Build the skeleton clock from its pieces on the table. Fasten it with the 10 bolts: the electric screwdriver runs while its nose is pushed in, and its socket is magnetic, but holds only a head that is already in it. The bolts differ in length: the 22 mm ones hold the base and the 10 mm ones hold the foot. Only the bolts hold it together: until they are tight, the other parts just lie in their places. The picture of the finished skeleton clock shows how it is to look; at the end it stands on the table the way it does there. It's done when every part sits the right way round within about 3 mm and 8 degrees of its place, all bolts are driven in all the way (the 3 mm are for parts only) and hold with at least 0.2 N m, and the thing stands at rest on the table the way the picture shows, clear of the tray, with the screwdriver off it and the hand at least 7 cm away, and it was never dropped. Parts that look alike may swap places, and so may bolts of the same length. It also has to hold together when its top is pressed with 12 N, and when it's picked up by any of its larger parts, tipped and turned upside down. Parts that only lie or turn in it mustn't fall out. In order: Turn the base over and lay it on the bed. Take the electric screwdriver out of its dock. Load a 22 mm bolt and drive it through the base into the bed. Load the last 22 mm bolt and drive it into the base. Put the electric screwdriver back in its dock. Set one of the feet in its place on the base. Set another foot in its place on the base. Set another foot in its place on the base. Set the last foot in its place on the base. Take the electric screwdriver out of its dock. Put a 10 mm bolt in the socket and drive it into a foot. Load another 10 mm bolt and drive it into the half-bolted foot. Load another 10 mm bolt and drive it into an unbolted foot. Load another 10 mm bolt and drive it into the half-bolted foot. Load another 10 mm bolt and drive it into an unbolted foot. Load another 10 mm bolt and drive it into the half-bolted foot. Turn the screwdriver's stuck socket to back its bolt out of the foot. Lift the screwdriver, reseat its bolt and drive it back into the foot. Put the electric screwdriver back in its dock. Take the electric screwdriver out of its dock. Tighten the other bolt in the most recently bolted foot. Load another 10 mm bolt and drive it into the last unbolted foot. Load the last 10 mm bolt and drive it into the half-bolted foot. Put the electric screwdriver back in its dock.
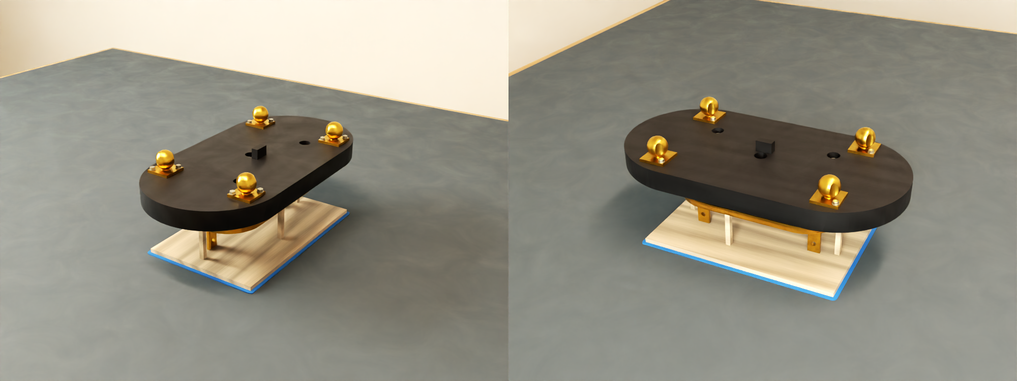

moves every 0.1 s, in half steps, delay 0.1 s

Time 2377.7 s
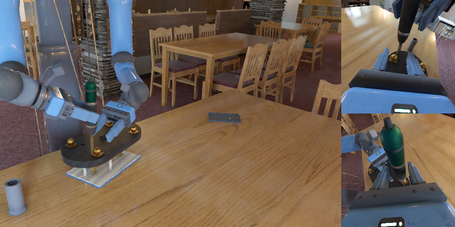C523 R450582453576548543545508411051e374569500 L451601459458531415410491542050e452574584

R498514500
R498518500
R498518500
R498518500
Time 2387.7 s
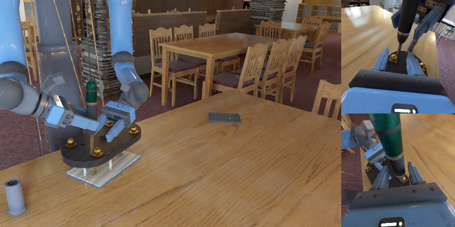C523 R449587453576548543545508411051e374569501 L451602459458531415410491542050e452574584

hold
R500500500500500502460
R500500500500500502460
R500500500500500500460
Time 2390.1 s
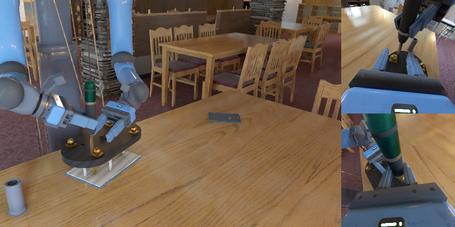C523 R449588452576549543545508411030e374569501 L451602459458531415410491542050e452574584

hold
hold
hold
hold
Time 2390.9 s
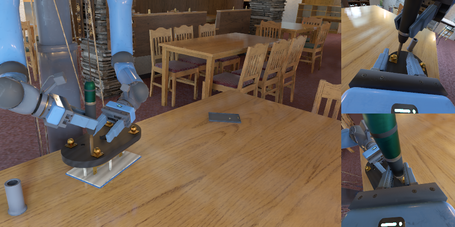C523 R449588452576549543545508411030e374569501 L451602459458531415410491542050e452574584

hold
hold
hold
hold
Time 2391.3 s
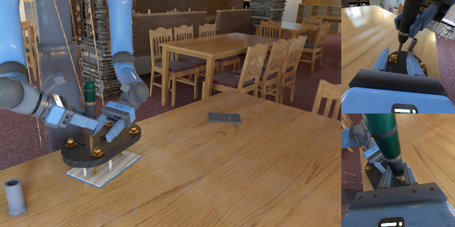C523 R449588452576550543545508411030e374569501 L451602459458531415410491542050e452574584

hold
L500500500500500500491
L495504491
L486508478502500500482
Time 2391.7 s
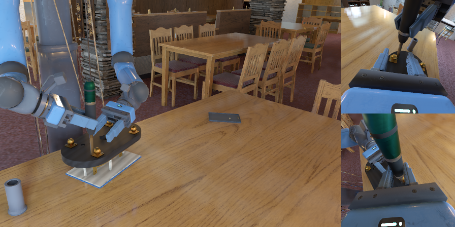C523 R449588452576550542545508411030e374569501 L451602459458531415410491542050e452574584

L481510470
L479510469502500500493
L484510474
L487508480500500500497
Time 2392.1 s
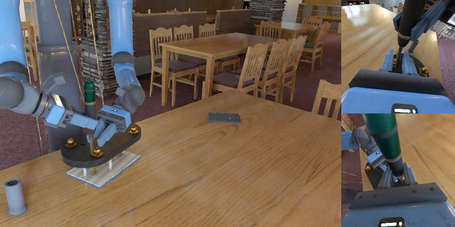C523 R449588452576550543545508411030e374569501 L447604453458532415410491542028e453574579

L489506481
L489506481
L491506481
L492506485
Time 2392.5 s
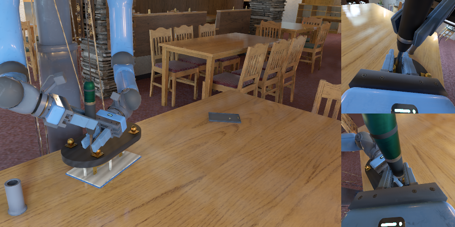C523 R449588452576550542545507411030e374569501 L445606448458532415410491542025e454573575

L495504493
L500500498500500500503
hold
R501498504
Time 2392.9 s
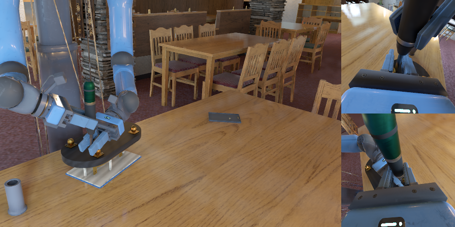C523 R449588452575550543545508411030e374569500 L444607446458532415410491542025e454573572

hold
L498500500500500500494
hold
hold
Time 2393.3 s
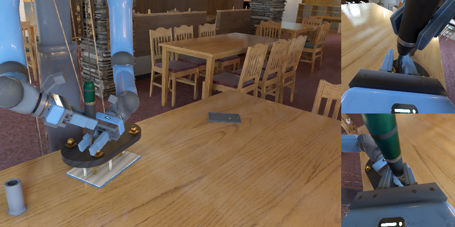C523 R449588452575550542545508411030e374569501 L443607446458532415410491542028e454573572

L500498502500500500504
hold
hold
L498500502500510502500
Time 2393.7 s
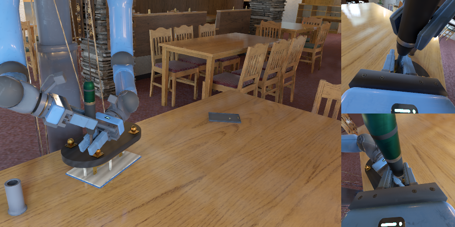C523 R449588452575550542545507411030e374569501 L443607446458532415410491542021e454573572

L494500503498520502500
L494500503498526502500
L495498505498526502500
L497498505498518500500
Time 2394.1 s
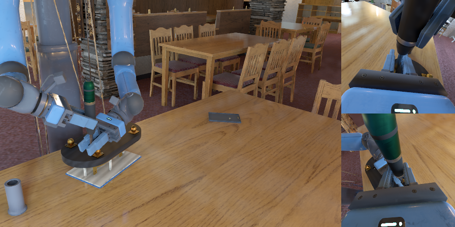C523 R449588452575550542545507411030e374569500 L442607446447531421416490553022e456572568

L498498502500508500500
hold
hold
hold
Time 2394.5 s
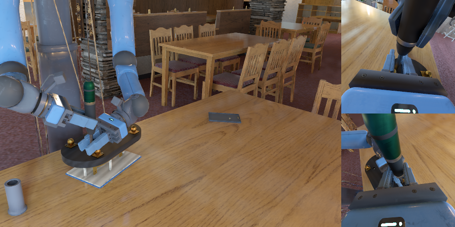C523 R449588452575550542545507411030e374569501 L442606447440531426420490560022e457571565

hold
hold
hold
hold
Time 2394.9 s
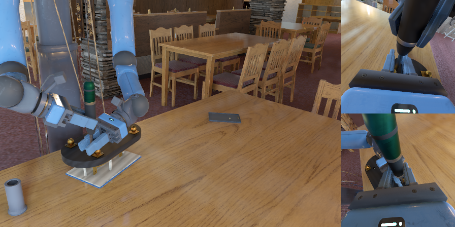C523 R449588452575550542545507411030e374569501 L442606447441531426420490560022e457571565

hold
hold
hold
hold
